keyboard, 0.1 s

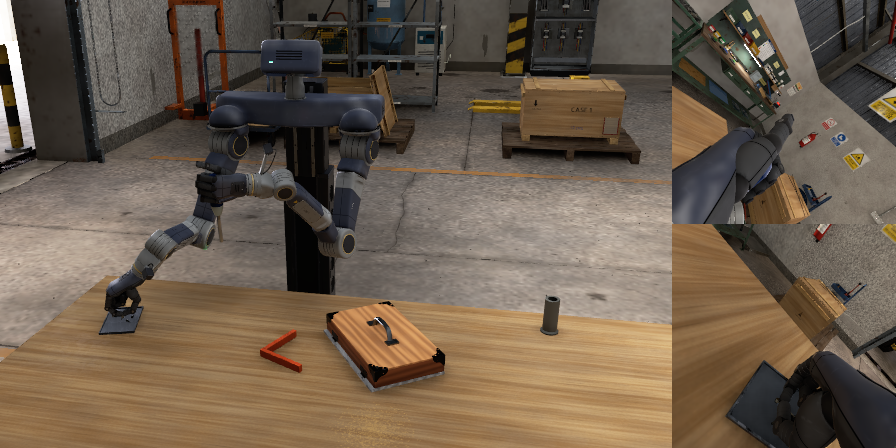R -607 919 1707, -5 100 0, -99 -5 -16, 0, tips 17 40 106, 19 51 108, 6 45 63, -10 43 56, -22 42 51. L -380 522 1748, -93 -11 34, 34 3 94, 0, tips 64 -96 79, 21 -40 76, 5 -38 76, -11 -36 74, -29 -46 76. Base. Camera 946, 0 35 93, 100 1 0

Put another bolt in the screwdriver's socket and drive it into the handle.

-
